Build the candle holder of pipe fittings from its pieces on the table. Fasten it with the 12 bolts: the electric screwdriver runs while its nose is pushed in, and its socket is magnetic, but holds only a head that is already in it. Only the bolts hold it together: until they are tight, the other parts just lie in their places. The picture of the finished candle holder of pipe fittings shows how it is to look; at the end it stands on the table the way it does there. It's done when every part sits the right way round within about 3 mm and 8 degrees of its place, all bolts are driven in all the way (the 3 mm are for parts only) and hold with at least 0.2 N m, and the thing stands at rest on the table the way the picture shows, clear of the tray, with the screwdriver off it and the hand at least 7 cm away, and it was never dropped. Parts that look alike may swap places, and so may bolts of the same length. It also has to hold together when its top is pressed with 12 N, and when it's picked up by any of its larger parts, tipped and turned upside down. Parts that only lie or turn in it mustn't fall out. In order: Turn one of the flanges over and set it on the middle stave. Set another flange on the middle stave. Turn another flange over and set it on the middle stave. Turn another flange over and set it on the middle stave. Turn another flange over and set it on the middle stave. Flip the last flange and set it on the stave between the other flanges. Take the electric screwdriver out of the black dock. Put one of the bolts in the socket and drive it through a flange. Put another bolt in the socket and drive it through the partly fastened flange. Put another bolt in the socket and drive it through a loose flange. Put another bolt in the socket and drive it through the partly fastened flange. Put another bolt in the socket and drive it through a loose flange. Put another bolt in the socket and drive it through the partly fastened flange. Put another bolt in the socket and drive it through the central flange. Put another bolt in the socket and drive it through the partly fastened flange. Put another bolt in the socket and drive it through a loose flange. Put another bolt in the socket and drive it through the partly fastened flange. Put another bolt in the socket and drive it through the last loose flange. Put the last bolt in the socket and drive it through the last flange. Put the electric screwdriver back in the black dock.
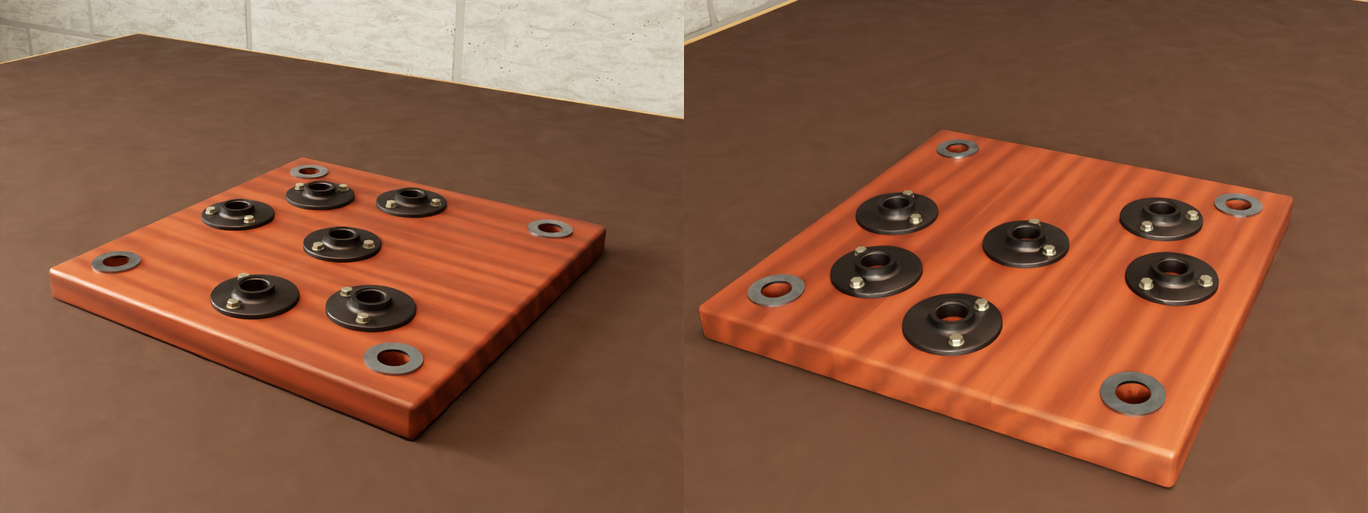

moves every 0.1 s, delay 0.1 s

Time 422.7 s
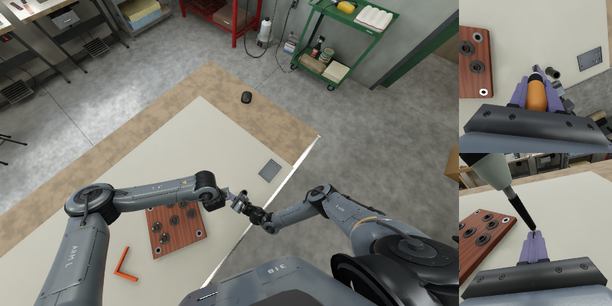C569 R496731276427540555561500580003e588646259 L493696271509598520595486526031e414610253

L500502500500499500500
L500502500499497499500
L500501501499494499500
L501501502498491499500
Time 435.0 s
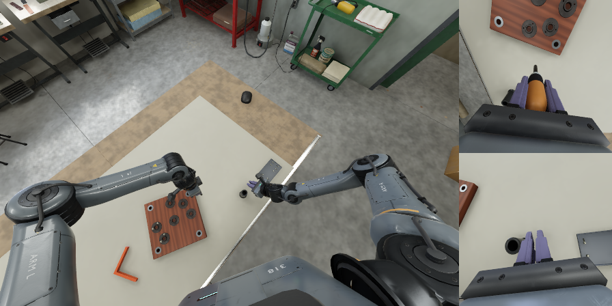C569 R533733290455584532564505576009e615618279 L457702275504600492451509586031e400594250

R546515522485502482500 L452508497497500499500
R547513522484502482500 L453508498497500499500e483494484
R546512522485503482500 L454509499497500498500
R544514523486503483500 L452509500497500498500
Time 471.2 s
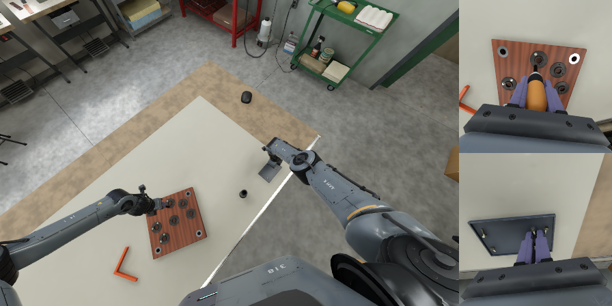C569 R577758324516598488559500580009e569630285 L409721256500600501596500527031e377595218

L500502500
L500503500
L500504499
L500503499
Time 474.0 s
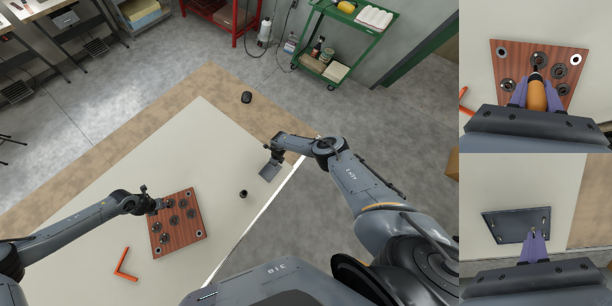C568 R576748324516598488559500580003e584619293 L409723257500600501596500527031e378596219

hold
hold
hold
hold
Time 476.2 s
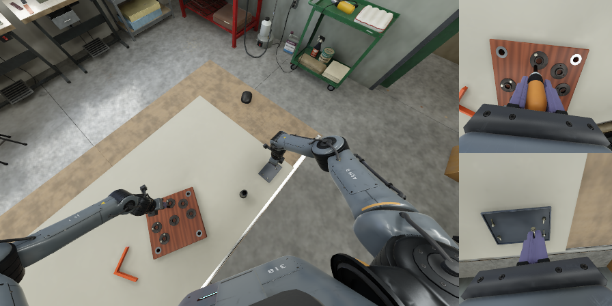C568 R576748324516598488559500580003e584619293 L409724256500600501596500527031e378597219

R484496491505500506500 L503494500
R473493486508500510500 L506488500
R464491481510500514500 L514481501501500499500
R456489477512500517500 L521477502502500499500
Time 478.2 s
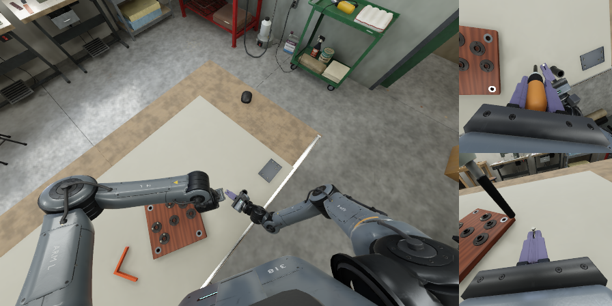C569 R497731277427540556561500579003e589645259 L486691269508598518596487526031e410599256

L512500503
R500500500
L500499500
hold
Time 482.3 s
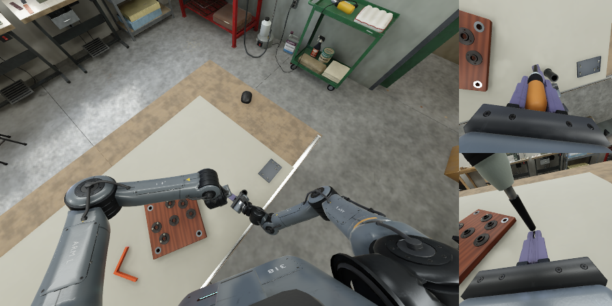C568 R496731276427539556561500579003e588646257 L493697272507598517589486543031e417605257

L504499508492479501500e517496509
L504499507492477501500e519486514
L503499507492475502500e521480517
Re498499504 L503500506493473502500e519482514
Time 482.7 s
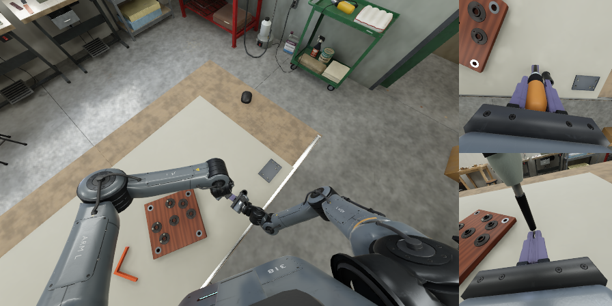C569 R496731276427538556561500579003e588647257 L495696275501600506570495571031e425603261

L502499503496471501500
L501499501499470500500e503500500
L500500499500469500500e502496502
L500499500500469500500
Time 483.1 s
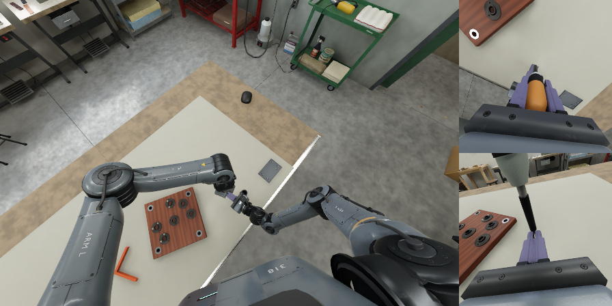C569 R496731276427538556561500579003e587646258 L495697276499600501532499595031e429599264

L500499500500470500500e499501500
L500500500499470500500e501495502
L500500501499469500500
L500500501499470500500
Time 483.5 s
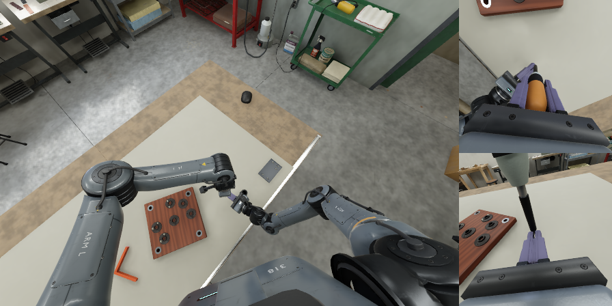C569 R496731276427538556561500579003e587646258 L495697276499600501491499600031e430598265

L500500499500473500500e499501500
L500500500500479500500e501492503
R500499501 L500500500499489500500
L500500500
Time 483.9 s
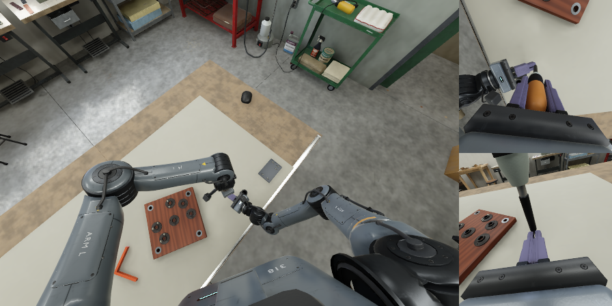C569 R496731276427539556561500579003e587646258 L495697276499600500453499588031e430598265

hold
R500499501500500500500 L500500499500500500500
R500499501 L500500500
L500500500
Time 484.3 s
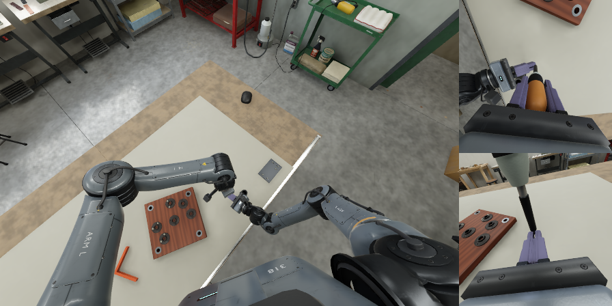C569 R496731276427539556561500579003e587646258 L495697277499600501450499587031e430598265

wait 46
R500500500500500500514
R500500500500500500507
hold
hold
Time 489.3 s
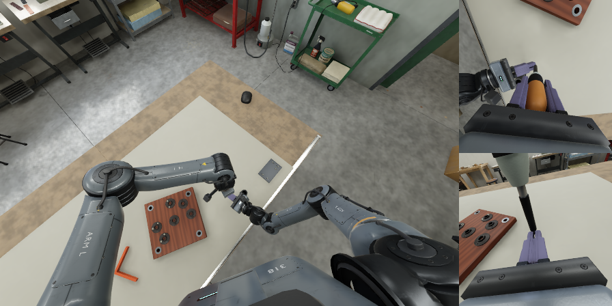C569 R496731276427539556561500579003e587646258 L495697277499600500450499587031e430598265

hold
R500500500
hold
R502500499 L500497500
R504500497 L499495500
R510500496499500499500 L494495498
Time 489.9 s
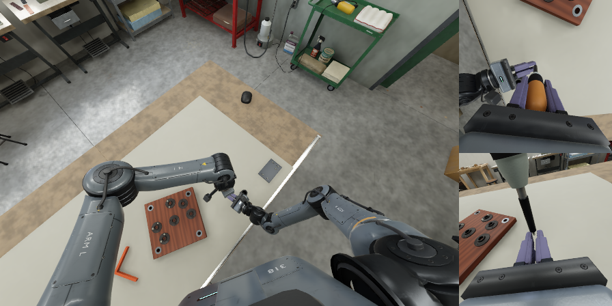C569 R496731276427539556561500579009e587646258 L495697276499600500450500587031e430598265

R516500498498500497500 L487496495499500499500
R526500503495500493500 L477498491498500498500
R533500509492500489500 L466502489498500498500e466495489
R541500517489500486500 L458507486498500498500
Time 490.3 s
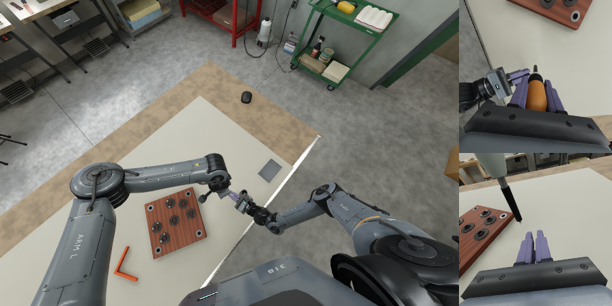C569 R503731276429545554561500579009e594643261 L489696274501600498450502587031e423597263

R545499523487500484500 L453509484497500498500
R547500526486499482500 L452510483496500498500
R549504526486499482500e528457526 L453509483497500498500
R548508525486500482500 L454509484497500498500
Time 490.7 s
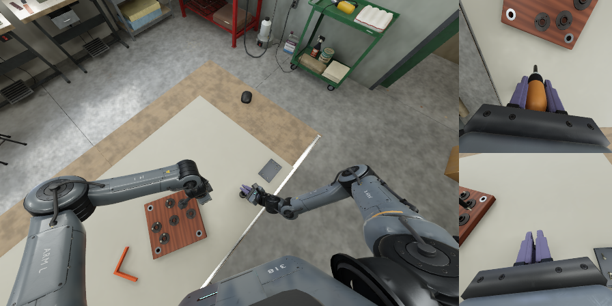C569 R523731285443570543560500580009e610627273 L470699267504600494450507587031e404596253

R547512523486500482500 L453509483496500498500e466493470
R546514524486500482500 L451508483497500498500
R546514524486500482500 L451508483497500498500
R547513525486500482500 L451508482497500498500e474491467
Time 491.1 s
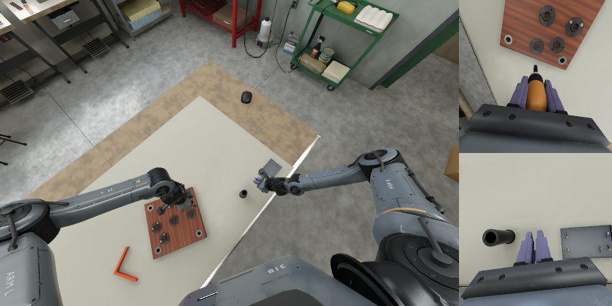C568 R543736296464589527560500580009e616613281 L449704260507599490451512586031e389594239

R548513526486500481500 L451508482497500498500
R547513526486500482500 L453509484497500498500
R545513524486500482500 L456511485497500498500
R542514521488500484500 L462512487498500498500
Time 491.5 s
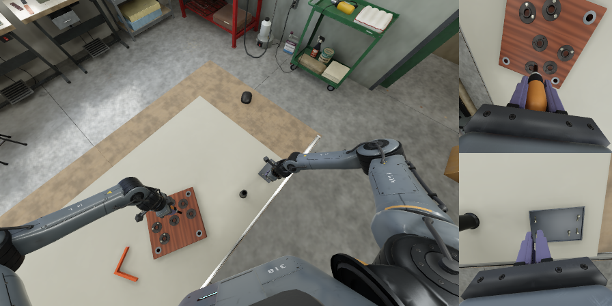C569 R558739309490599508559500580009e606607290 L421705254511598485451518585031e373588227

R535516518490500486500 L468514489498500499500e494500489
R528517513492500489500 L476515490498500499500
R520516510494500492500 L482514494
R513512506496500494500 L487510496
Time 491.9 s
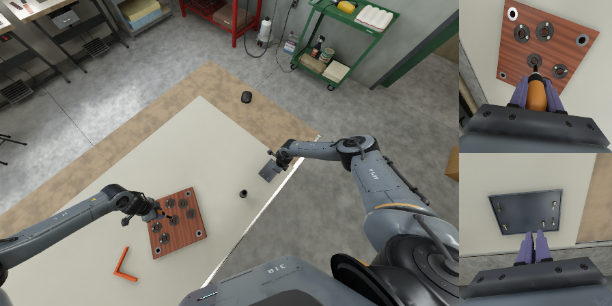C569 R579747314509599494559500581009e599615291 L414713247513598482452522585031e376591218

R507508503498500496500 L492507497499500500500
R504504502 L496503498
L499500500
hold
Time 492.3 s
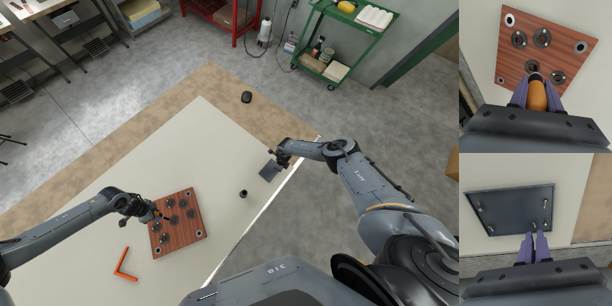C569 R584751316516598488559500580009e592619291 L409717245513597481452523585031e376592218

hold
hold
hold
hold
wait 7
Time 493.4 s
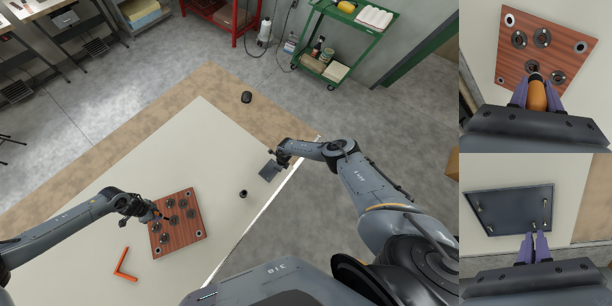C568 R584751316516598489559499580009e592619291 L409717245513597481452523585031e376592218

hold
hold
hold
hold
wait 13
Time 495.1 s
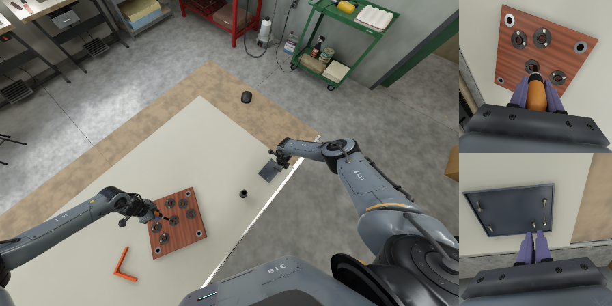C568 R584751316516598489559499580009e592619291 L409717245513597481452523585031e376592218

hold
hold
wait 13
R500501500 L500500499
R500504500 L500503496
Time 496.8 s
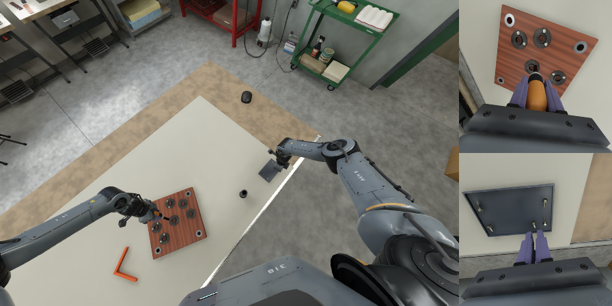C568 R584752316516598489559499580009e592619291 L409717245513597481452523585031e376592218

R499506500 L500505494
R500507499 L500505496
R500508500 L500504499
R500507501 L500503500
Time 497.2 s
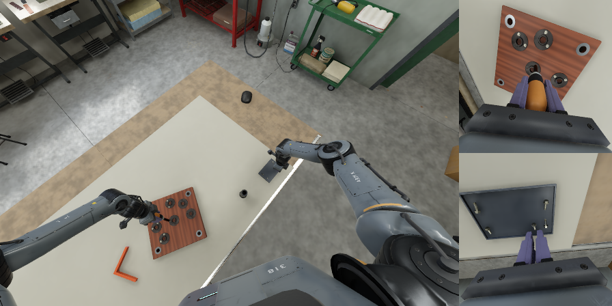C569 R584754316516598488559500580009e589621290 L409719243513597481452523585031e376593217

R499505501 L499501501
R499504500 L499500502e500504496
R500503500 L499500502
R501503500 L499500499501499500500
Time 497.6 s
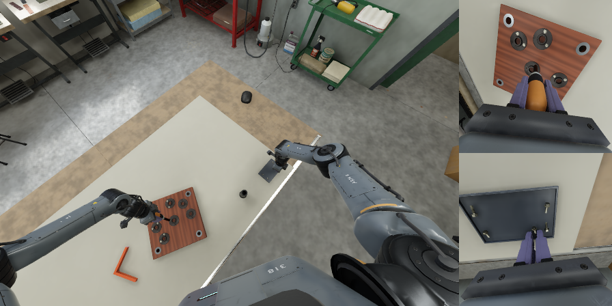C568 R584756316516598488559500580009e586624289 L409720244513597481452523585031e376595217

R500503501 L500500498503500502500
R499502500 L503499495505500504500
R499502500 L506498493506500505500
L507499490507500506500
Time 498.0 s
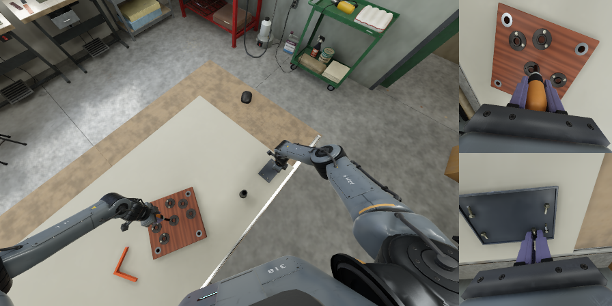C568 R584758317517598488559499580009e585625288 L410721242510599486451517586031e375595214

L506499489508500506500
L507499490508500506500
L506499492507500505500
L503499495
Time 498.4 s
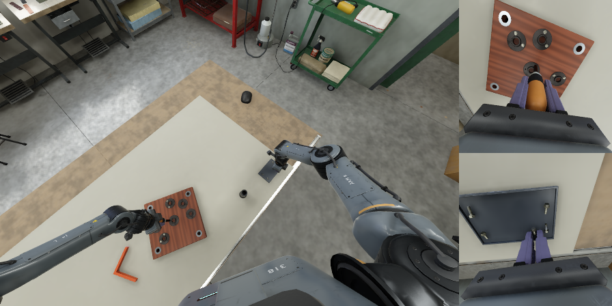C568 R584758317517598488559500580009e585625288 L413720238500600498450501587031e373595208

hold
hold
hold
hold
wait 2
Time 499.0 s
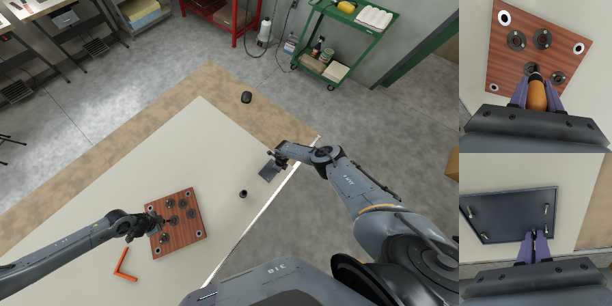C568 R584758317517598488559500580009e585625288 L413720237499600500450499587031e373595206

R499502500500500500491
L500501499
L500503499
L500503499
L499503499
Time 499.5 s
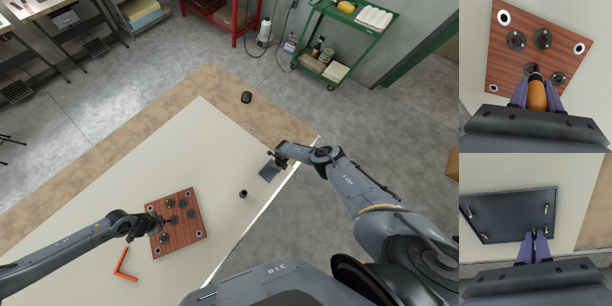C568 R584757317517598488559500580009e584625288 L413721237499600500450499587031e373595206

L500504499
R500502499 L500504499
L500504499
L500504498
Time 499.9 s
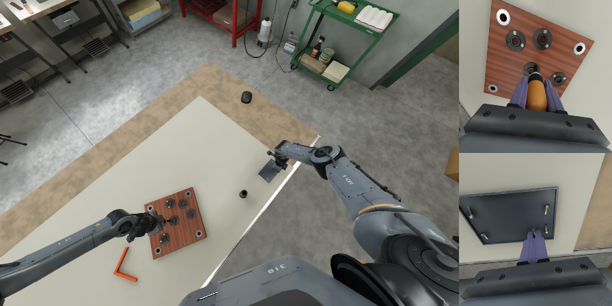C568 R584758317516598488559500580003e585625288 L413722238499600500450499587031e373596207

L501504498
L500504498
R500500499
R500498499 L500504498
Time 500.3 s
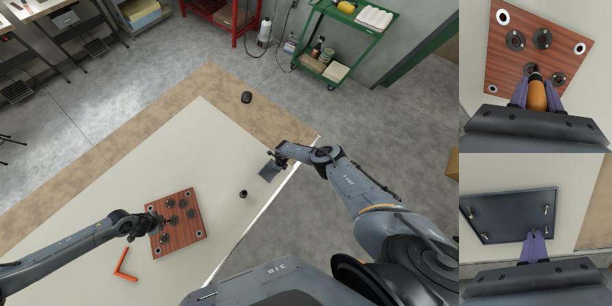C568 R584758317516598488559500580003e585625288 L413723238499600500450499587031e374596207

R501492500 L500505498
R502486500
R502483500 L500505499
R501483498
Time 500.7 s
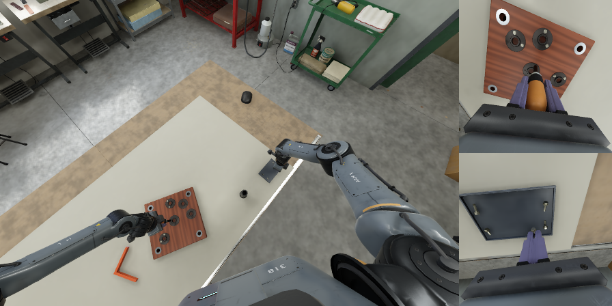C568 R584753316517598488559499580003e589622290 L413723238499600500450499587031e374596207

R501486498 L500505498
R501490499
R501495500
hold
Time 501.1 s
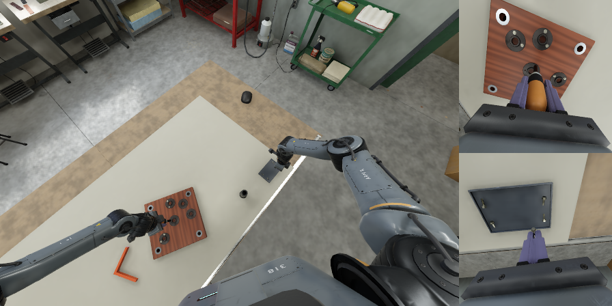C568 R584748316516598488559500580003e595616292 L413723238499600500450499587031e374596207

R501499500
hold
hold
hold
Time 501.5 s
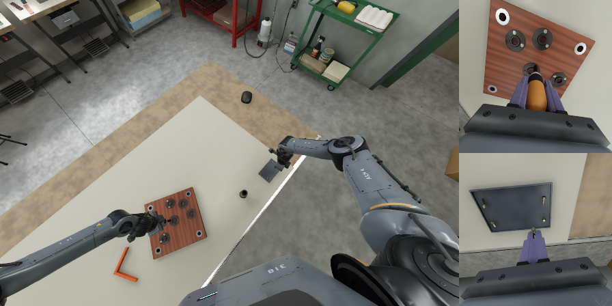C568 R584748316516598488559500580003e595616292 L413723238499600500450499587031e374597207

hold
hold
hold
hold
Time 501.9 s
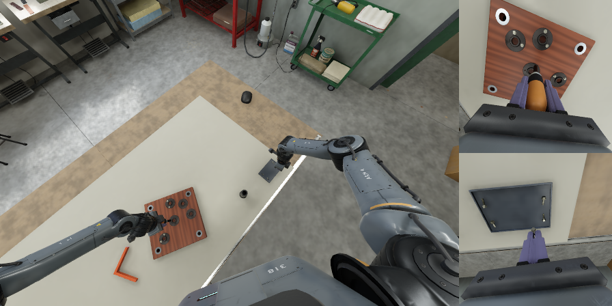C568 R584748316516598488559500580003e595616292 L413723238499600501450499587031e374597207

hold
hold
hold
hold
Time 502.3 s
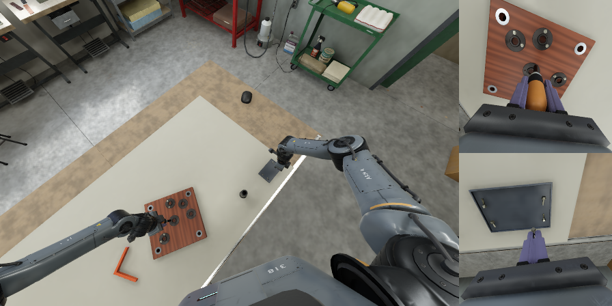C568 R584748316516598488559500580003e595616292 L413723238499600501450499587031e374597207

hold
hold
hold
hold
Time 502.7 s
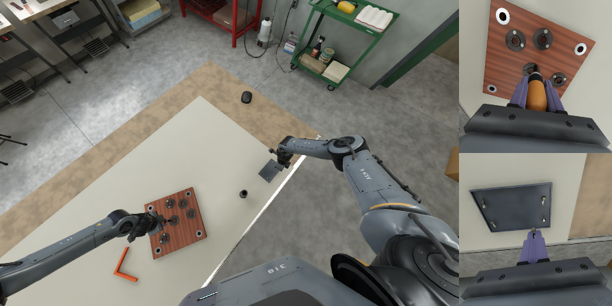C568 R584748316516598488559500580003e595616292 L413723238499600500450499586031e374597207

hold
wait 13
R500500499
R495500497501500502500 L500500499
R489498495503500504500 L501497499
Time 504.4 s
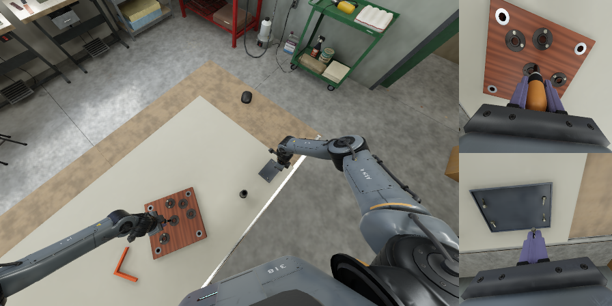C568 R584748316516598489559500580003e595616292 L413723238499600501450499587031e374597207

R480496492505500507500e516490499 L503491500
R471493488507500510500 L508485502
R462491484510500513500 L518478507500500498500
R458489482512500515500 L526476510502500499500
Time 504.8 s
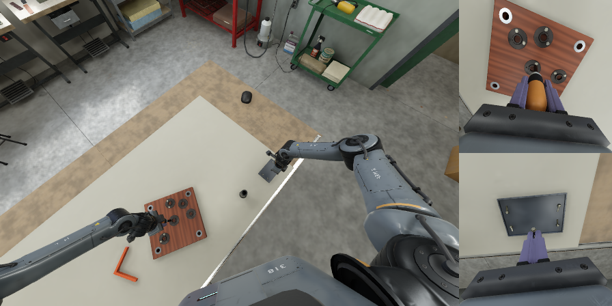C568 R576746313506600496559500580003e602612291 L415720238499600500450499587031e373595207

R455488481512500516500 L534475513503500499500e504497516
R454488481512500517500 L540475515503500499500
R453487481512500517500 L543475519503500499500
R454487481512500517500 L544475519502500498500
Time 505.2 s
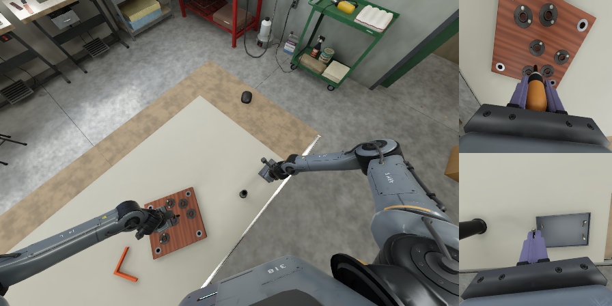C568 R554740303480597516560499580003e612611286 L432707244501600505450496587031e375594213

R454487481513500516500 L542475519502500498500
R454488479513500516500 L542476519503500499500e519501537
R454489478512500517500 L543479519503500499500
R455490479513500517500 L544481520503500498500
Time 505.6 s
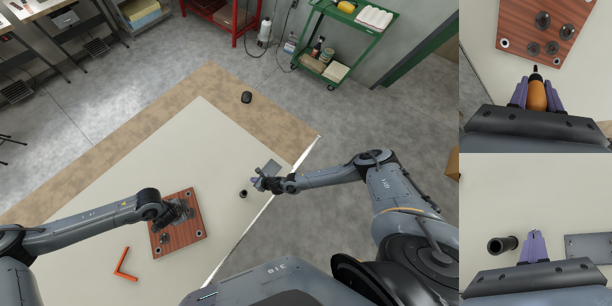C569 R536734296461587530560499580003e614616281 L449698252503600508450495587031e382596228

R454492479513500517500e478531486 L545485521503500498500e531503537
R454495478513500517500 L546490520504500498500
R455498480513500517500 L548495520504500498500
R456500478513500516500 L548498518503500499500e542509531
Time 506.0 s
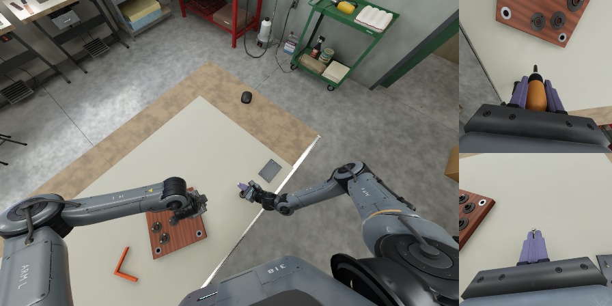C568 R516731287441567545561500579003e605629274 L469692261506599513450491586031e395598244

R461500481512500514500 L544498517503500499500
R468499485510500512500 L537497515503500498500
R477500489507499508500 L526498510
R486500492504499505500 L516499506501500499500
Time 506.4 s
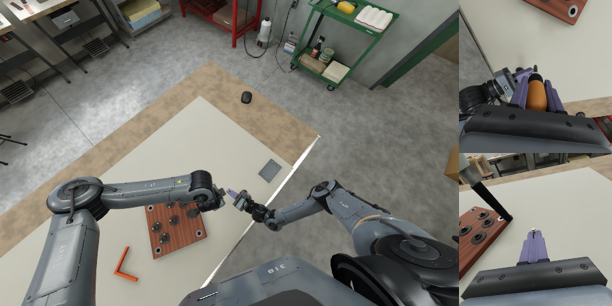C568 R498730278428543555561500579003e591643262 L489691269508598518449489586031e412602255

R493500497502500503500 L507499504
R498500499 L502499502501500500500
hold
hold
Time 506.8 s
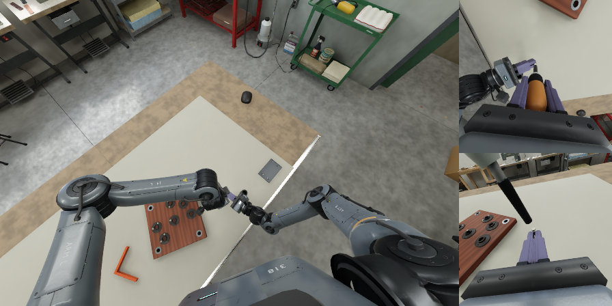C569 R495730276427538556561500579003e587646258 L492691270508598519449488585031e415603257

hold
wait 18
L500500500
L499504500
L499508500
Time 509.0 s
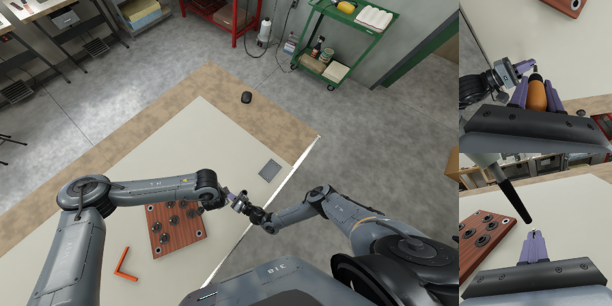C569 R496730276427539556561500579003e587646258 L492692270508598519450488585031e415603257

L500509501
L500507502e502501501
L500505501
L501503501
